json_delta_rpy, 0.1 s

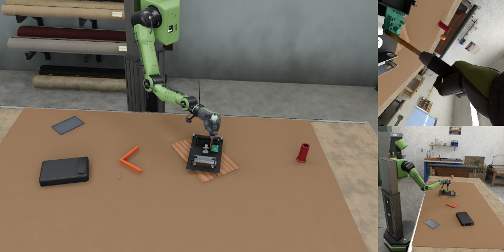R 733 -344 968, 71 -70 -6, 70 72 -3, 0, tips 35 64 103, 20 38 67, 5 37 67, -10 35 60. Base. Camera 1466 -1392 1953, -52 61 -60, 74 67 4

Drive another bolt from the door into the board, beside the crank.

{"arm": {"position": {"x": 0.1, "y": 0.4, "z": -0.8}}}
